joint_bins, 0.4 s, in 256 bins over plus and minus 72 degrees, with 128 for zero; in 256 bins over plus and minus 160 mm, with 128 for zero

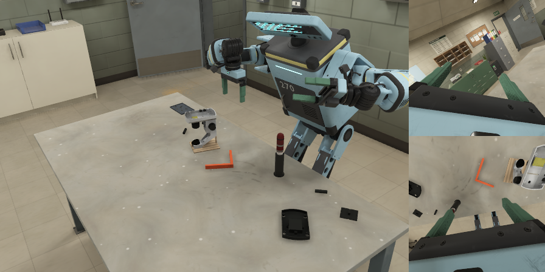R joints 120 7 -67 82 92 -114 77, 481 3 360, 0 0 -100, 0 -100 0, 110. L joints 59 104 -28 110 35 21 22, 521 425 522, 82 -54 18, -26 -64 -72, 110. Torso joints 425. Base. Camera 1374 1207 983, -46 -75 -48, -83 55 -6

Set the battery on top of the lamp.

130 128 129 128 128 127 128 255 148 117 114 122 84 157 148 255 125 128 128 128
